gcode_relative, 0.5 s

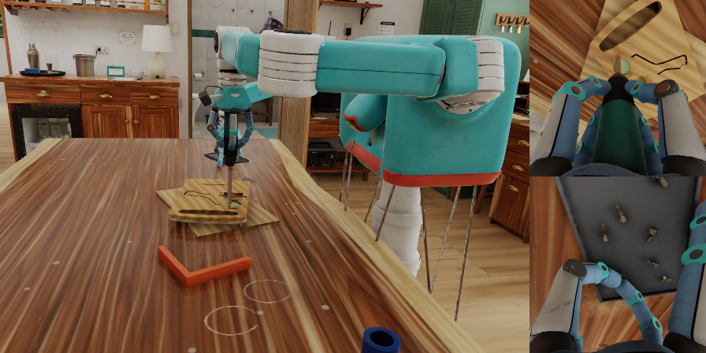R 422 -482 767, -1 -2 -100, -93 37 0, 0, tips 0 -5 111, 89 0 115, 0 6 111, -87 0 116. L 436 29 950, 0 -1 -100, 100 7 0, 24, tips 0 19 123, 19 0 123, 0 -19 123, -20 0 123. Base. Camera 477 953 1166, -12 -95 -30, -99 12 5

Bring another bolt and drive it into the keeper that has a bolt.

T1 G91 G1 X-0.8 Y-0.4 Z12.7 A0.5 B-0.2 C0.0 S0.0
T1 M100 (thumb) 0.0 -1.6 0.6
T1 M100 (index) 1.4 0.0 -1.5
T1 M100 (middle) 0.0 0.9 0.1
T1 M100 (ring) -2.5 0.0 -2.0
T2 G91 G1 X0.0 Y0.0 Z0.0 A0.0 B0.0 C0.0 S9.5
T2 M100 (ring) -1.0 0.0 0.0
